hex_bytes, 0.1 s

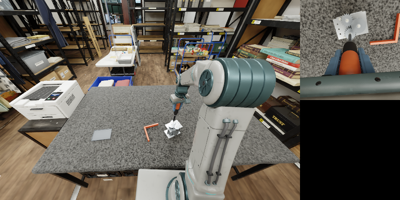R 186 503 485, 0 100 0, -96 0 -29, 32. Base. Camera 765, 0 66 75, 100 0 0

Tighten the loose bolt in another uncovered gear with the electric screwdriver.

8017F27FF7CB8087FFFFF800800800
